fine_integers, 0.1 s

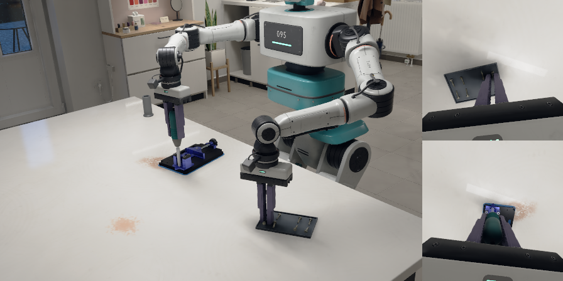R 551 -58 140, 0 1 -100, 26 -97 -1, 35. L 513 377 15, 1 0 -100, 52 -86 0, 9. Base. Camera 1173 1240 703, -46 -80 -38, -85 52 -6
55075,-5806,13951,-31086,-4073,65,3523,51317,37702,1507,-30258,-8391,-96,920,0,0,0

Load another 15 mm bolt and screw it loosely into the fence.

55090,-5868,13289,-31108,-4078,62,2524,51349,37698,1408,-30252,-8387,-71,18,-12,-3,-3
